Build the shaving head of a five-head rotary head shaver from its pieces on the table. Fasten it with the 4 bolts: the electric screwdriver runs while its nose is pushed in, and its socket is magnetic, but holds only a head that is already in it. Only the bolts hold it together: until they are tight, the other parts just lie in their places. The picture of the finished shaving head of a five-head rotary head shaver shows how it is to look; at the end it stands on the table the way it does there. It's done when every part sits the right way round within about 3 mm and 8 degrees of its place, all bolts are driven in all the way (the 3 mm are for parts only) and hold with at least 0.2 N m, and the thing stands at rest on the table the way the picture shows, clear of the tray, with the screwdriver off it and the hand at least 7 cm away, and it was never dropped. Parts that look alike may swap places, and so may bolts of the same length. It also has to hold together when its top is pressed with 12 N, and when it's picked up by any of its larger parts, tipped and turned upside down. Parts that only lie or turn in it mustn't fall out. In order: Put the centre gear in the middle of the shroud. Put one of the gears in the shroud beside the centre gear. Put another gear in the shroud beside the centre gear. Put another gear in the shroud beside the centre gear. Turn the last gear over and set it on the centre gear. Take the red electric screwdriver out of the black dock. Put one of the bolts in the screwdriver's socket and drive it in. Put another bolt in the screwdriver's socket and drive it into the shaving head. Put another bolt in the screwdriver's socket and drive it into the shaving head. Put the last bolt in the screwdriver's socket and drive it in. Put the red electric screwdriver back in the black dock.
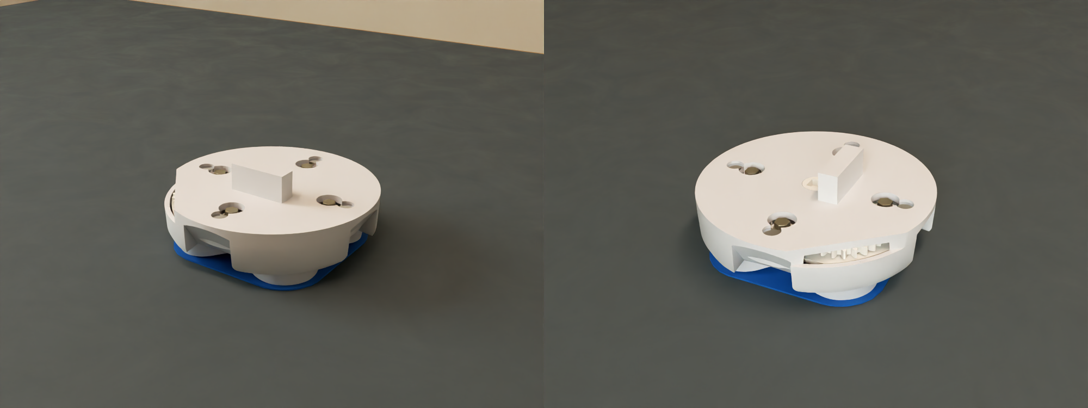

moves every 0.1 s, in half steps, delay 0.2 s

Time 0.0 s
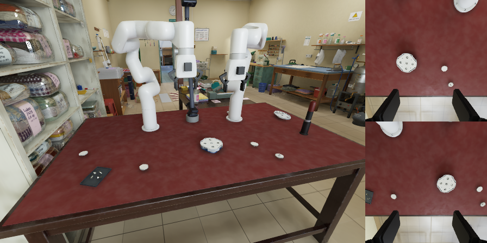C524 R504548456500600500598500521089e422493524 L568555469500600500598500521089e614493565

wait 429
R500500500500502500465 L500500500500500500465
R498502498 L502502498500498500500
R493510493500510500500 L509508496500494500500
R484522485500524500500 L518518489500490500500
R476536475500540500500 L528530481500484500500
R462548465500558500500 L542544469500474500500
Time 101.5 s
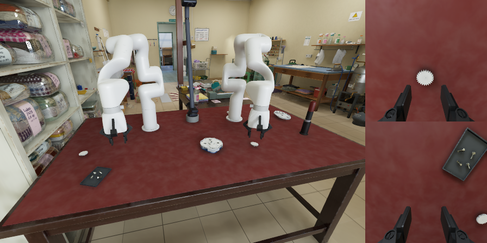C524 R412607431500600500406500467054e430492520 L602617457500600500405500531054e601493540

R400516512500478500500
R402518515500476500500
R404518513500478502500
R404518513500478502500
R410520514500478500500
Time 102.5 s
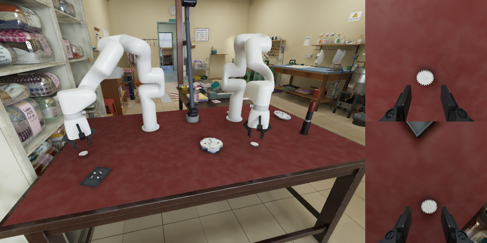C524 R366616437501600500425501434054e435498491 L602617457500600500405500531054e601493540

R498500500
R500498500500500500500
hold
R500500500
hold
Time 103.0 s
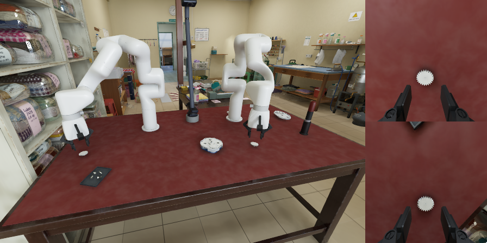C524 R364617437500600500425500433054e435498490 L602617457500600500405500531054e601493540

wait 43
L500502498
L500504498500498500500
L500512498
L502522498498498502500
L502530500498498502500
L502530500
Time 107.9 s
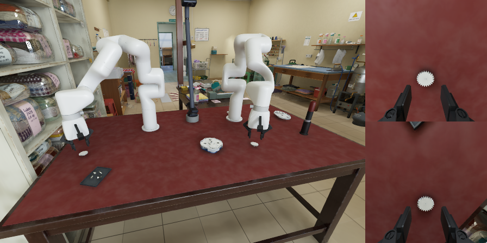C524 R364617437500600500425500433054e435498490 L602619456500600500405500531054e600493538

L500528500500498500500
L502524500
L500518498
L500512498
L498508500
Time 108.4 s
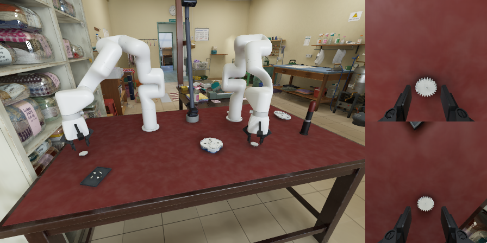C524 R364617437500600500425500433054e435498490 L602626456499600499404499529054e599495532

L500504500
hold
hold
L500500500498500500460
L500500500498500500460
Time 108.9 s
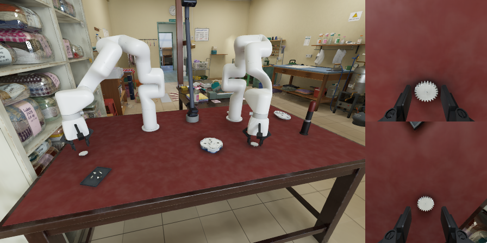C524 R364617437500600500425500433054e435498490 L602628456499600499404499529054e599495531

L500500500500500500460
L500500500500500500460
L500500500500500500490
L500500500500500500490
L500500500500500500490
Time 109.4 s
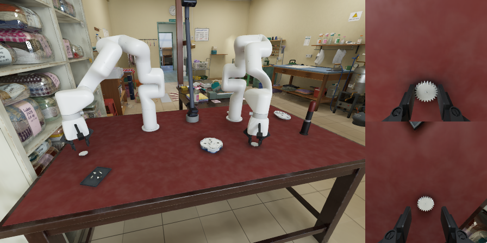C524 R364617437500600500425500433054e435498490 L602628456499600498404500529042e599495531

hold
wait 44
L500498500
L500494500
L498486500
L496478501
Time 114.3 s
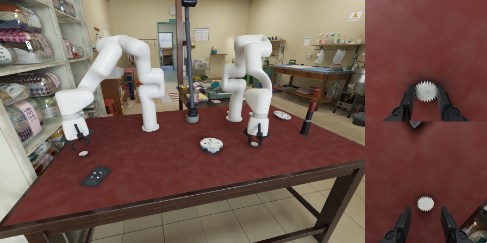C524 R364617437500600500425500433054e435498490 L602627456499600498404500529041e599495532

L487466502500496500500
L477454502502490500500
L457448502502486500500
L438450505502480500500
L423456510502476500500
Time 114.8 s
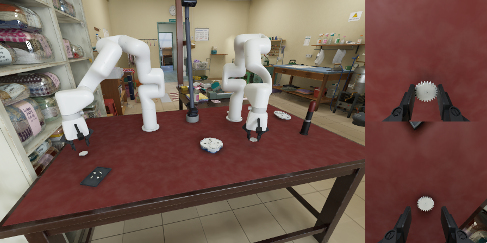C524 R364617437500600500425500433054e435498490 L597617456499600498403500522041e600493541

L415460511502474500500
L411468510502474500500
L410476512500474500500
L408484512500474500500
L403490511502472502500
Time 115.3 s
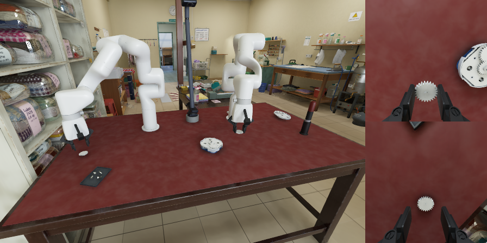C524 R364617437500600500425500433054e435498490 L571607460500600499400500495041e599492547

L402502513502472500500
L403510511500474500500
L409518510500476500500
L423524509500478502500
L444534506500484502500
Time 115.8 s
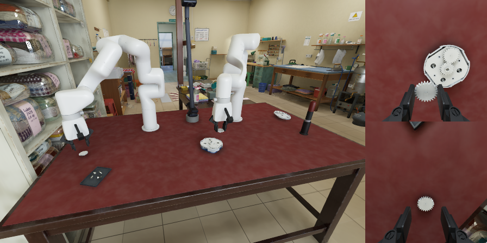C524 R365617437500600500425500433054e435498490 L548608462500600500404500473041e593493541

L465538504500490500500
L483534503500494500500
L492524501
L502516500
hold
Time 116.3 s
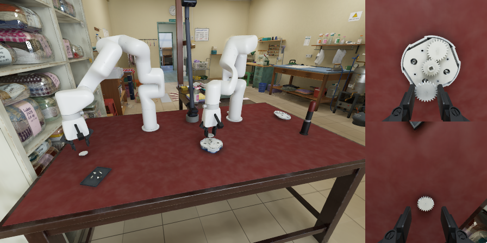C524 R364617437500600500425500433054e435498490 L538617463500600500407500464041e588496534

L500502500
L500500500
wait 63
L500502500
L500504500e493500503
L500506500
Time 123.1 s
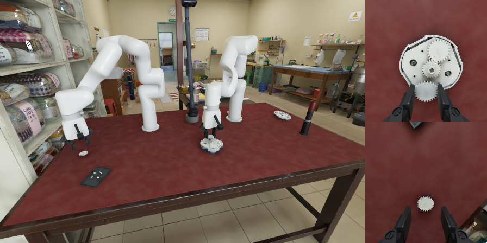C524 R364617437500600500425500433054e435498490 L539618463499600500407499464041e588496533

L500506500
L502506500
L502504502
hold
hold
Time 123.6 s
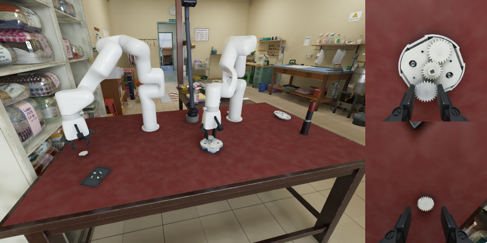C524 R364617437500600500425500433054e435498490 L539619463500600500407500464041e586496533

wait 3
L500502500
hold
L500504500
L498504498
L500504500
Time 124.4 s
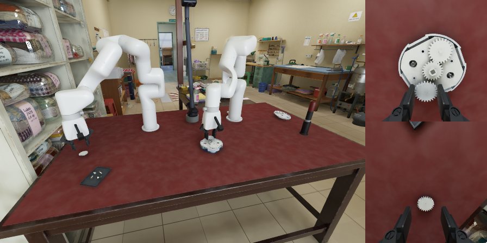C524 R364617437500600500425500433054e435498490 L539620463500600500407499464041e586496533

L500504500
L500504500
L500504500
L502504500
hold
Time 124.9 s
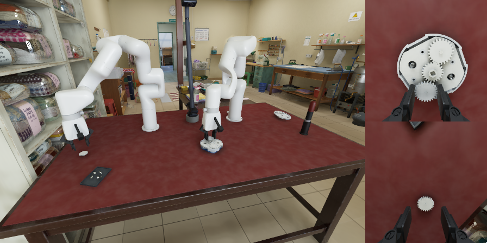C524 R364617437500600500425500433054e435498490 L539621463500600500407499464041e586497532

L500506502
hold
L498502500
L498502500
L498502498
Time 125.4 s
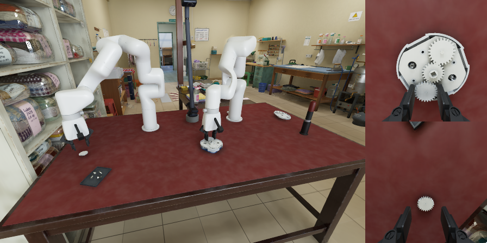C524 R364617437500600500425500433054e435498490 L539622463500600500407500464041e586497532

L498502498
L500502498
L500502500
L500502500
hold
L500504500
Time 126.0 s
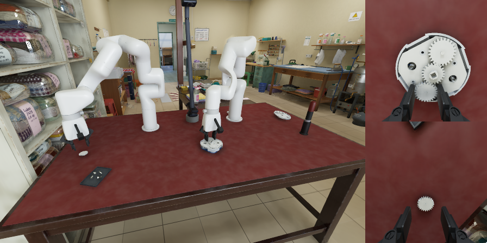C524 R364617437500600500425500433054e435498490 L539623463500600500407500464041e585497532

hold
hold
hold
hold
hold
hold
Le508500491
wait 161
L500504500500500502515
L500504500500500502506
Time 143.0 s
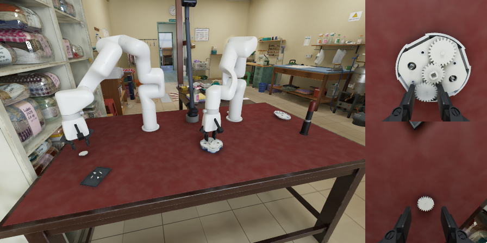C524 R364617437500600500425500433054e435498490 L539623463500600500407500464041e586497531

hold
hold
R500500500500498500500
R500502500500494500500 L500500500
R498504502500484500500 L500494500
